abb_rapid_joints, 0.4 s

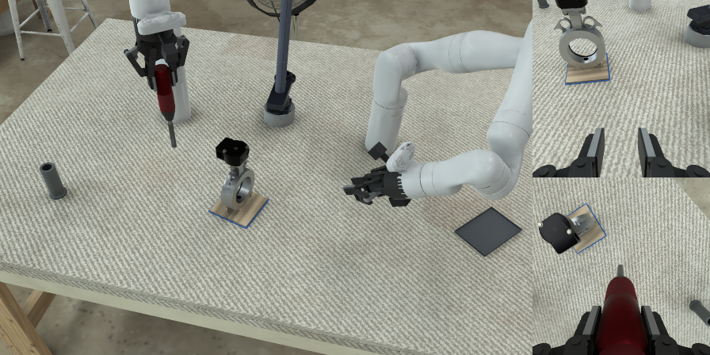R joints 21 11 -3 76 1 91 18, 429 -170 403, 2 1 -100, 67 -74 1, 35. L joints -50 57 -55 93 -3 75 117, 428 274 177, -34 -73 -59, -91 41 0, 30. Camera 1250 253 989, -69 -16 -70, -23 97 0
T_ROB_R: MoveAbsJ [20.6,11.4,-3.5,76.3,0.8,91.1,18.4], vmax, fine, tool0;
T_ROB_R: g_MoveTo 35.1;
T_ROB_L: MoveAbsJ [-50.0,57.3,-54.5,92.8,-3.5,74.5,117.1], vmax, fine, tool0;
T_ROB_L: g_MoveTo 30.0;

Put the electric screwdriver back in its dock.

T_ROB_R: MoveAbsJ [11.3,9.1,1.6,81.8,0.0,88.0,26.7], vmax, fine, tool0;
T_ROB_R: g_MoveTo 24.6;
